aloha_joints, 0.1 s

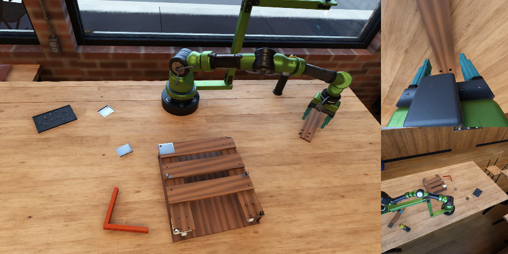R joints -60 68 38 44 -63 91 -79, 173 566 42, 0 0 -100, 67 75 -1, 72. Camera 837 -120 778, -66 14 -74, 12 99 8
[-1.040, 1.185, 0.664, 0.774, -1.099, 1.585, -1.385, 0.77]

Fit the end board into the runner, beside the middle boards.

[-1.039, 1.188, 0.664, 0.776, -1.098, 1.580, -1.382, 0.77]
